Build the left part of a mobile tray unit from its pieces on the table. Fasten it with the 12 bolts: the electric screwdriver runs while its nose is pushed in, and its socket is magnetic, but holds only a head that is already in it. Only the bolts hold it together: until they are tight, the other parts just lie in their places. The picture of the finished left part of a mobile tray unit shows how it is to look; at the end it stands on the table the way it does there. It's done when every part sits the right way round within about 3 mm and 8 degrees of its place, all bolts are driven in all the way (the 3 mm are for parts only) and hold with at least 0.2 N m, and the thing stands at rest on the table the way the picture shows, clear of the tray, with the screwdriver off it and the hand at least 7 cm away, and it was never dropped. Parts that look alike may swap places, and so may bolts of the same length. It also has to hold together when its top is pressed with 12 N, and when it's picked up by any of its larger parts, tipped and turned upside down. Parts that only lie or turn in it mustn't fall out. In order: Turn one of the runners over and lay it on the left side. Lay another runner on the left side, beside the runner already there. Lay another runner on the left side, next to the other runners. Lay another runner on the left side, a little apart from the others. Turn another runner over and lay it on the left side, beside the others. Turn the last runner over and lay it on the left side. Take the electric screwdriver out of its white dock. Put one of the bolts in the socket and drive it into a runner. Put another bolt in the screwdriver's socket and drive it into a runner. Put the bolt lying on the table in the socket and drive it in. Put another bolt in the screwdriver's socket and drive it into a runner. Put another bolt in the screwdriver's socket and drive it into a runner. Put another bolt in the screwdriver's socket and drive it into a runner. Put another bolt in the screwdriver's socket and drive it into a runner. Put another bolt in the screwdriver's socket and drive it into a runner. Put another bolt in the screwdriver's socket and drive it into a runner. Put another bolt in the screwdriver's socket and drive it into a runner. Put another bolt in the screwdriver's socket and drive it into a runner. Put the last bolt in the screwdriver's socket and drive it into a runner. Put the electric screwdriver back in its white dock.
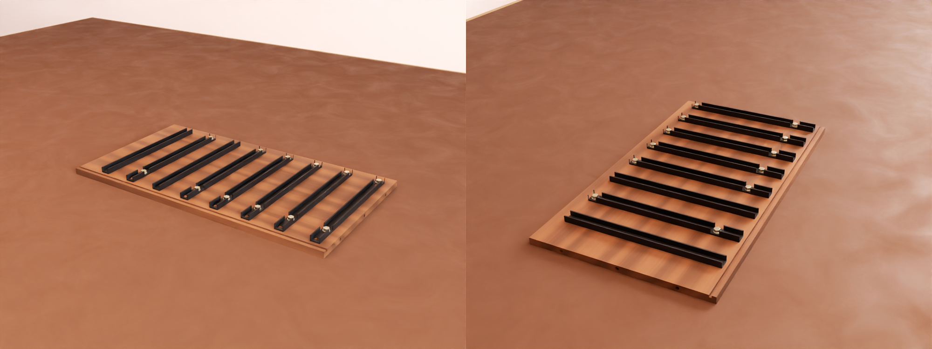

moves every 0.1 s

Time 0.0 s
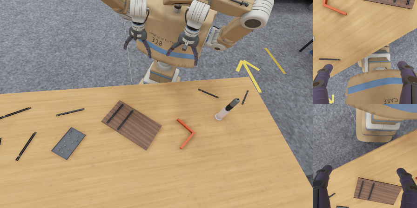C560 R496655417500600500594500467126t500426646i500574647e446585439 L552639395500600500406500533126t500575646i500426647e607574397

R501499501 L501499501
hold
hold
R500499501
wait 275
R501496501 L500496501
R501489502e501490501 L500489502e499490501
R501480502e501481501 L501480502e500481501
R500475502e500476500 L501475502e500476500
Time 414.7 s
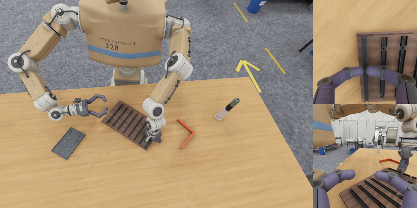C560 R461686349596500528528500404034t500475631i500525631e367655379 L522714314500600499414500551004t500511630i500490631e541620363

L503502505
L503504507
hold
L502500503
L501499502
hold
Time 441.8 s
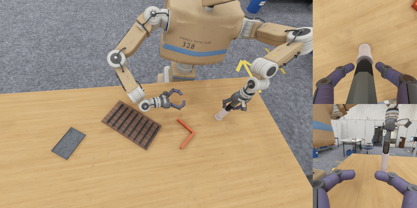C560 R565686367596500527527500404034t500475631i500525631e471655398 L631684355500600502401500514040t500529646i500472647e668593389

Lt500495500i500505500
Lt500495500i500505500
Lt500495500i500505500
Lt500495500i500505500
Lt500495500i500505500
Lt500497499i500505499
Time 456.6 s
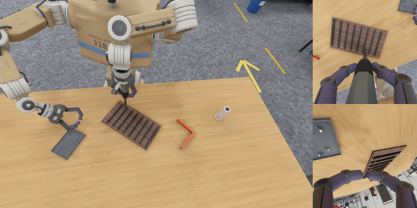C560 R429698328568573502531469590006t500489630i500511630e361618376 L486651344500600502403500525023t500519645i500480646e533573373

R497504490474471513500e519494490 Le497503501
R497502488475469514500e523493489
R498502487476468514500
R497507489478469515500e526498489
R497504488478468514500e522499491 Le498499498
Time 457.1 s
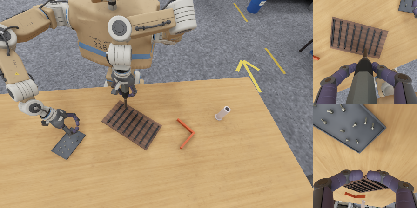C560 R427701321549587498479514597006t500489630i500511630e372615371 L486651344501600502403500526023t500519645i500480646e533573374

R497505490480467514500e522501492 Lt500478490
R497506491482466515500e524502492
R497502489484465515500e528501492
R497504489486464516500e534505491
R497505489488464516500e535509492
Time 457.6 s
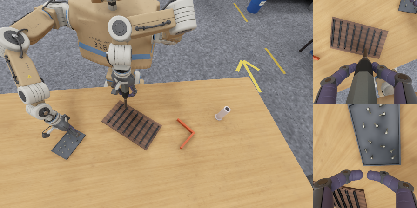C560 R424705314529595494423527557006t500489630i500511630e384615368 L486651344501600502403500526023t500519645i500480646e533574374

R499504489489463516500e535509494
R498509493490467515500e529512496 Le498504500
R498507493491472513500
R498510497494481509500e514512498
R498517501497490505500 Le498502499
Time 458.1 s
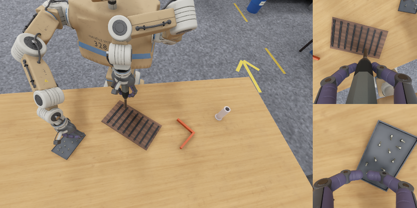C560 R423709309511599489401512505006t500488630i500511630e396619367 L486651344500600502403500526023t500519645i500480646e533574374

R498516501498496502500e505520499
R500512500
R500512503
hold
R500499502
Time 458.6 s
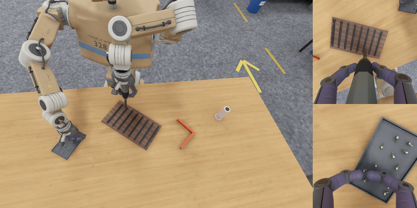C560 R423716309510599488401510501006t500488630i500511630e398625366 L486651344500600502403500526023t500519645i500480646e533574374

hold
hold
hold
hold
hold
hold
hold
hold
Li500535482
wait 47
R500499502500501500500
R501501501500502500500
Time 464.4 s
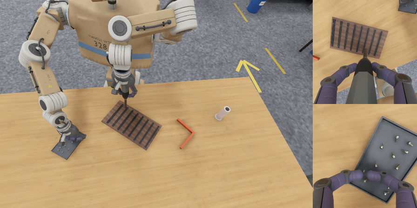C560 R423716309510599487401510502006t500488630i500511630e398625366 L486651344500600502403500526023t500519645i500480646e533574374

R501503501
R500504501
R500503502
R500502503
R500501503
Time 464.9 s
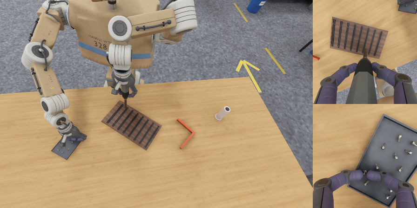C560 R423718308510599487401510503006t500489630i500511630e399627366 L486651344500600502403500526023t500519645i500480646e533574374

R500501502
hold
R500501502
R500502502
hold
R500498502i500501502
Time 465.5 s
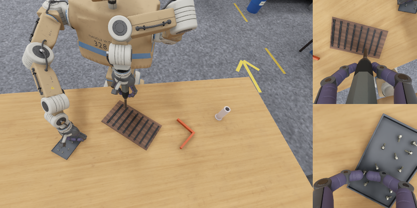C560 R423719308510599487401510503005t500489630i500510629e399628366 L486651344500600502403500526023t500519645i500480646e533574374

hold
hold
hold
Ri500502502
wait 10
Rt500505500i500496501
R499500502i500495500
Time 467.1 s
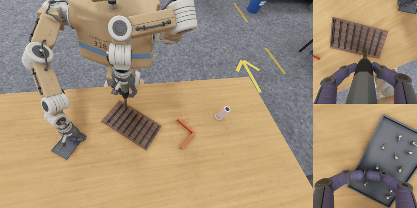C560 R423718308510599487401510503001t500491630i500509631e399627366 L486651344500600502403500526023t500519645i500480646e533574374

Rt500505500i500495500
R500500502t500500499i500499499
Rt500502498i500496498
Rt500504497i500494497
Rt500504498
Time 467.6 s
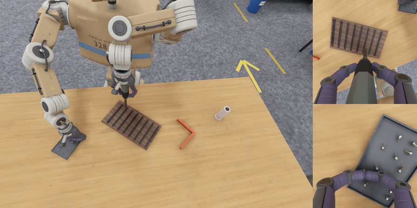C560 R423719308510599487401510503000t500493630i500507630e399628366 L486651344500600502403500526023t500519645i500480646e533574374

R500500502
hold
hold
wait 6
R500499502
R500496502
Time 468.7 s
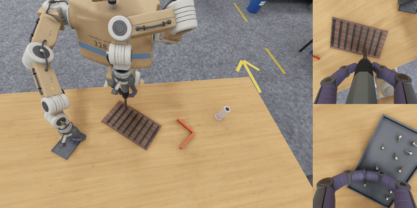C560 R423719308510599487401510503000t500493630i500507630e399628366 L486651344500600502403500526023t500519645i500480646e533574374

R500492502
R500489502
R499490502
hold
hold
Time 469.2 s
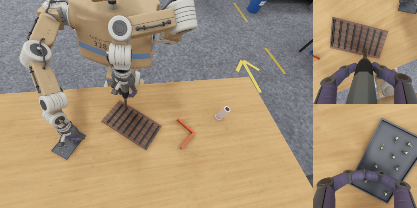C560 R423715308510599487401510503000t500493630i500507630e398625366 L486651344500600502403500526023t500519645i500480646e533574374

R500498503
hold
hold
hold
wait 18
R500492502500501499500 L499501504501499504500
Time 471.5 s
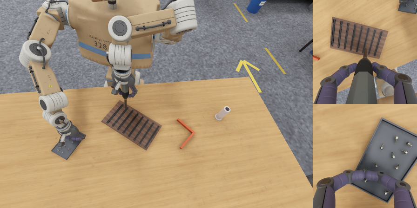C560 R423715308510599487401510503000t500493630i500507630e398625366 L486651344500600502403500525023t500519645i500480646e533574374

R500483503500502499500 L498504508502497509500
R503480505502510496500 L498506512503496513500
R506485508504521491500 L497506513504496515500
R507490511506528487500 L497506513504496516500
R506493512506532485500 L496506513504496516500
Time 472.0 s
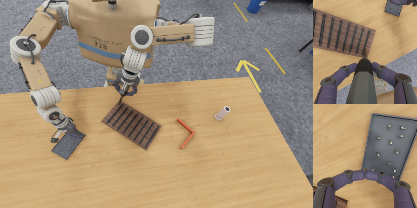C560 R426708311519597489409522534000t500493630i500507630e391621367 L483655350475597506405475518023t500519645i500480646e550581369

R507494513506533485500 L496506513504496516500
R508494513507534485500 L495507513504495516500
R508494512509533485500 L496506512504496514500
R508494511511532485500 L498504510504497512500
R508495511512531484500 L499501507503498508500
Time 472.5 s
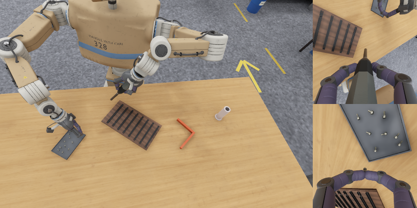C560 R430706317537592487453531583000t500493630i500506630e376627369 L481658355452587508413451509023t500519645i500480646e567593368

R508495512514531484500
R506495511514531484500
R507495511514531483500 L499498501
R507496511516530483500
R508495511518529484500
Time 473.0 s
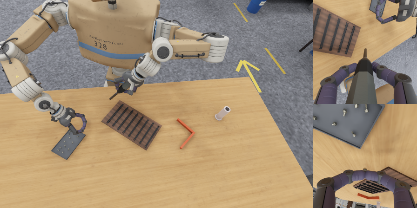C560 R435704322554583486511510599000t500493630i500506630e365637374 L481659355450586509414450509023t500519645i500480646e569595368

R508495511520528484500
R508495511521526483500
R507496511522525483500
R508497511522526484500
R509497511523525484500
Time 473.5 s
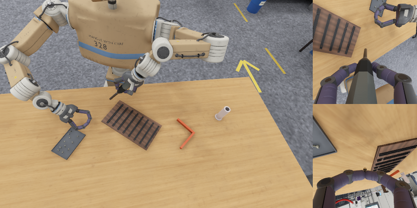C560 R439702328568572487552465578000t500493630i500506630e359647380 L481659355450586509414450509023t500519645i500480646e569595368

R509497512524524484500
R509497512525522484500
R509498512526521483500
R509499511526521483500
R508499511526520484500
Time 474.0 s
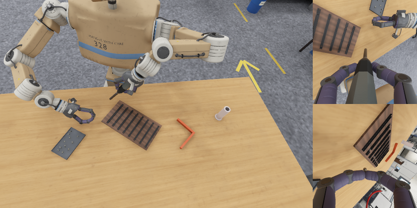C560 R444701333581557488558423527000t500493630i500506630e357658386 L481659355450586509414450509023t500519645i500480646e569595368

R509499512528519483500 Lt500478491
R509499512529517483500
R510500512530515484500
R510500512530514484500
R509500512531513484500
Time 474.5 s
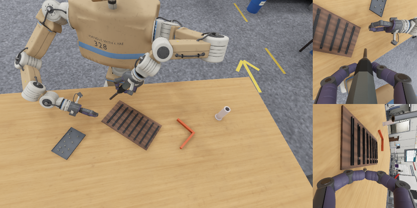C560 R449701339591540489535413465000t500493630i500506630e358668394 L481659355450586509414450509023t500519646i500480646e569595368

R509500512531512484500
R509500511531511484500
R510500510532511484500
R510500510533509484500
R510501511533506484500
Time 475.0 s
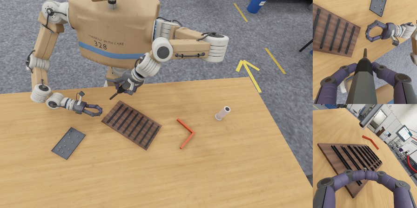C560 R454701344597522490504444417000t500493630i500506630e362678401 L481659355450586509414450509023t500519646i500480646e569595368

R510500511532505485500
R510499512533504485500
R511498514530504486500
R513498516525503488500
R515496517516502492500
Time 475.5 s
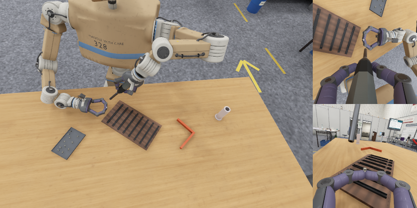C560 R459701351599505491491495401000t500493630i500506630e369686407 L481659355450586509414450509023t500519646i500480646e569595368

R516495518509501495500
R514494517503501498500
R513494514
R509495510i500494496
R504497505
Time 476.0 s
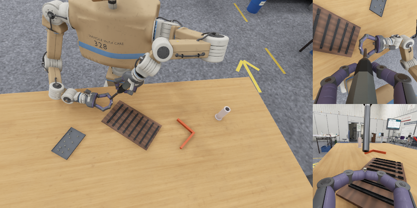C560 R465698357599503490490500401000t500493630i500506630e372690414 L481659355450586509414450509023t500519646i500480646e569595368

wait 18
Lt500478490
hold
hold
hold
hold
hold
L496498502500497496500
L491497504500493491500
L485496506500490487500
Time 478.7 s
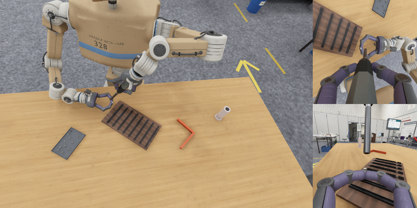C560 R466698357599503490490500401000t500493630i500506630e372690414 L479659356455589507411455505023t500519646i500480646e564592367

L482495506501489485500
L481495507501488484500
L482496508501488484500
L483497508500488484500
L483497506500488485500
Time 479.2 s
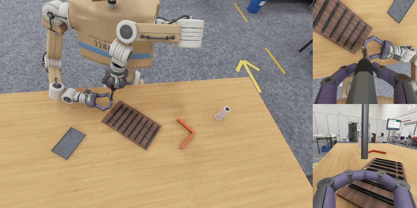C560 R465698357599503490490500400000t500493630i500506630e372690414 L470658358481598503403482484023t500519646i500480646e538582367

L483498505501488485500
L484499505501488485500e446491519
L489503504500491489500e459494518
L495507503500496494500
L500507501500499498500
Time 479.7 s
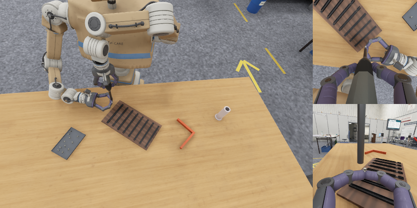C560 R465698358599503490490500400000t500493630i500506630e372690414 L464659360502600504406503467023t500519646i500480646e516578373

hold
Le500498501
hold
hold
hold
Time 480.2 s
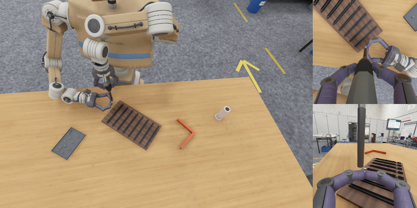C560 R465698357599503490490500401000t500493630i500506630e372690414 L464661359502600504406504467023t500519646i500480646e515578373

hold
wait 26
R500498503
R499497508
R499496509
hold
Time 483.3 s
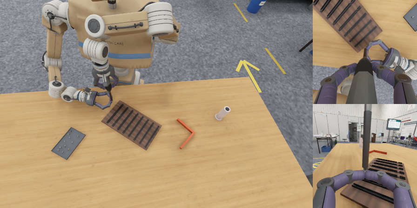C560 R465698360599503490490500401000t500493630i500506630e371691416 L464661359502600504406504467023t500519646i500480646e515578373

hold
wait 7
R501498501
R501498501500498500500
R500497500500496500500
R501497500
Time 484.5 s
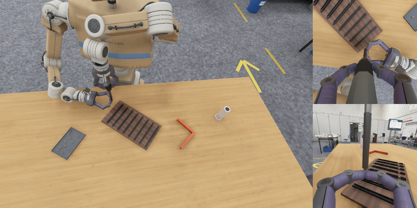C560 R464697360600503493493500400000t500493630i500506630e371690414 L464661359502600504406503467023t500519646i500480646e515578373

hold
R501497502
hold
R501497501
R501498501
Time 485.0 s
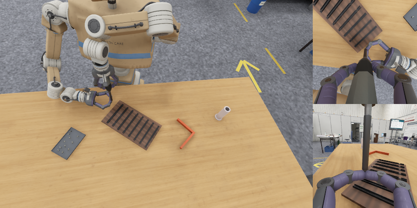C560 R465696360600503493493500400000t500493630i500506630e371690414 L464661359502600504406503467023t500519646i500480646e515578373

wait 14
R501498501
Rt500502499i500495497
Rt500501499i500498499
Rt500499500i500501500
Rt500497500i500503500
Rt500494500i500506500
Rt500494500i500507500
hold
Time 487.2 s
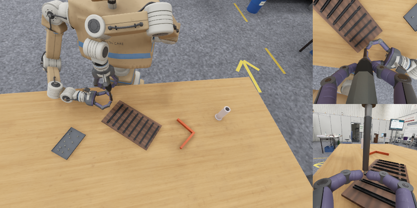C560 R465696360600503494494500400007t500488630i500511630e371690414 L464661359502600504406504467023t500519646i500480646e515578373

Rt500498500
hold
hold
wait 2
R500499501 L502498501
R493500501 L505494497
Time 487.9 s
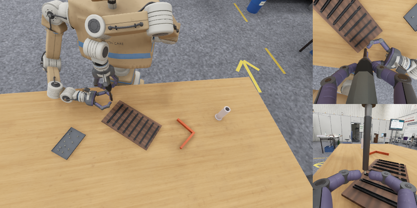C560 R464696360600503494494500400012t500486630i500514630e371690414 L464661359502600504406504467023t500519646i500480646e515578373

R485501500500500502500t500501500i500499500 L510492491
R476500493501499509500t500503499i500497498 L518496480
R470498484502498517500t500504498i500494497 L527502471
R466497475502497525500t500504498 L533507464
R465497471502497529500i500496499e475454454 L535509461
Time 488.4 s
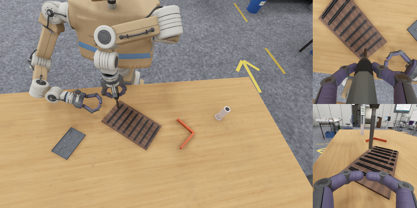C560 R450697351595530496496500400002t500490628i500509628e362681406 L476662346502600504406504467023t500519646i500480646e522579370

R463497470502497532500t500502500e476442450 L536509461
R465498472502497531500i500498500e485437452 L534509464
R466500470502497531500t500498502i500503503e498433452 L534509465
R466502467502497532500e512430453 L534510465
R465505467502497533500e526432455 L534510465
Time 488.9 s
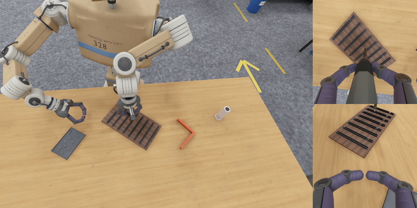C560 R431700334565576502502501400004t500489630i500510630e358650382 L495668327502600504406503467023t500519646i500480646e530583366

R464508467502497532500e540437460 L532510466e503517489
R464511469503496532500e557445464 L526509471
R464513471503496532500e575456469 L520509477
R471512477501498526500 L513508486e498516490
R479511482499498519500e571498489 L510506491
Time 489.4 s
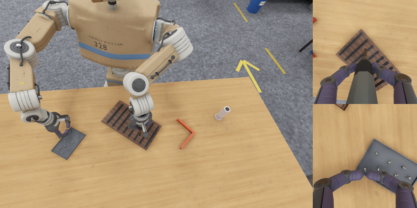C560 R412707318521597507505506400005t500489630i500511631e386625367 L506673314502600504406503467023t500519646i500480646e532590361

R489514490499498513500 L508509493
R497515496499498507500 L507510494
R500518501 L506510495
R500517504500499501500 L505508496
R501511505 L503505498
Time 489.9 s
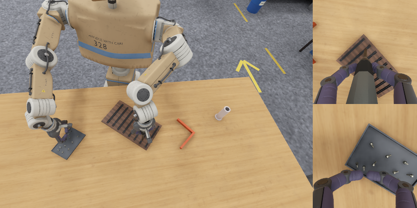C560 R410716315512599507506506400005t500489630i500511631e401631367 L510679310502600504406503467023t500519646i500480646e532595358

hold
hold
hold
hold
hold
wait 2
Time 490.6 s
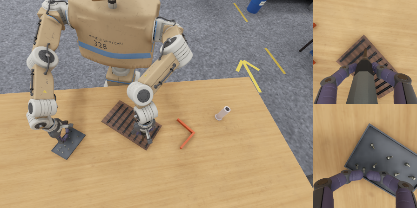C560 R410716315512599507506506400005t500489630i500511631e401632367 L510679310502600504406503467023t500519646i500480646e532595358

hold
hold
hold
hold
hold
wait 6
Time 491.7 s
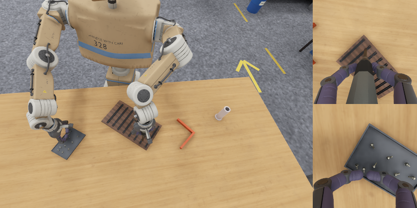C560 R410716315512599507506506400005t500489630i500511631e401632367 L510679310502600504406503467023t500519646i500480646e532595358

hold
hold
hold
hold
hold
hold
